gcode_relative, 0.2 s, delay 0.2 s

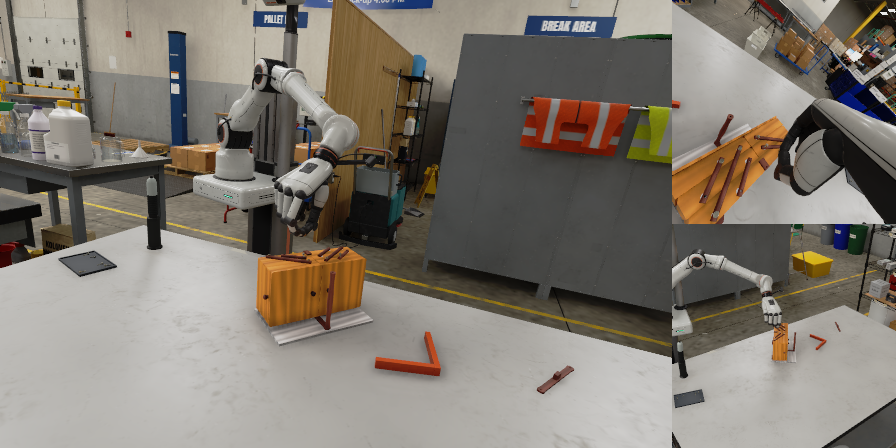R 432 651 191, 8 -2 -100, 100 -3 8, 0, tips 24 57 154, 27 74 156, 9 62 97, -14 58 86, -30 57 78. Base. Camera 1133 1188 503, -81 -51 -30, -55 83 10

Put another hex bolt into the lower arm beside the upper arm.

G91 G1 X18.6 Y-41.4 Z-2.6 A-0.6 B0.0 C-5.7 S0.0
